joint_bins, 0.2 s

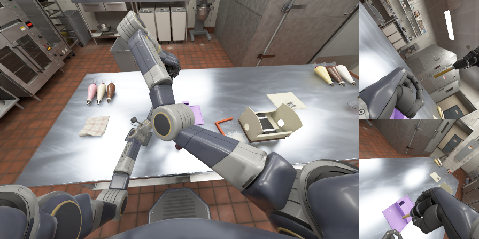R joints -42 87 30 31 -73 -107 79, 618 9 338, 6 2 -100, 40 -92 1, 27, tips 15 28 123, 24 69 125, 7 71 125, -10 43 56, -21 42 51. L joints 17 15 -26 65 127 -40 -24, 583 27 160, 19 -96 21, -98 -20 0, 0, tips 18 -39 106, 19 -51 107, 7 -44 64, -10 -42 57, -21 -41 52. Torso joints 581. Base. Camera 108 -4 673, 59 -5 -80, -7 -100 0

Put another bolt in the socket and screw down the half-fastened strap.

110 114 134 152 120 125 124 33 128 128 128 128 128 128 128 128 128 128 128 128 128 128 128 130 128 127 132 124 130 133 0 128 128 128 128 128 128 128 128 128 128 128 128 128 128 128 123 128 128 128
